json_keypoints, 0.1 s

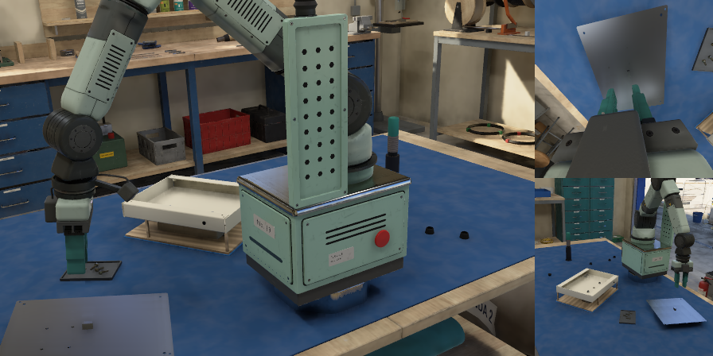R 85 444 158, 4 11 -99, 95 -32 0, 30. Camera -847 588 608, 82 -46 -34, -50 -86 -5
{"arm": {"points": [80.3, 430.2, 277.2, 61.0, 451.5, 158.1, 108.6, 435.6, 158.1]}}

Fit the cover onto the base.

{"arm": {"points": [75.1, 432.7, 274.9, 55.5, 454.7, 155.9, 103.3, 439.6, 155.8]}}
